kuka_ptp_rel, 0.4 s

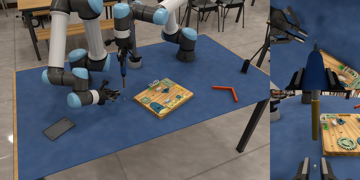R joints -30 12 129 78 53 17, 378 -281 97, -32 88 -35, 94 34 0, 16. L joints 54 29 62 91 90 106, 358 -222 289, 0 1 -100, -79 61 1, 32. Camera 1337 -579 925, -71 31 -63, 40 92 1

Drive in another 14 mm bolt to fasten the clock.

R: PTP_REL {A1 0.22, A2 -0.49, A3 0.39, A4 0.83, A5 0.01, A6 0.63}
R: GRIP(0.0)
L: PTP_REL {A1 -0.34, A2 -0.85, A3 1.29, A4 0.44, A5 0.00, A6 -0.34}
L: GRIP(0.0)
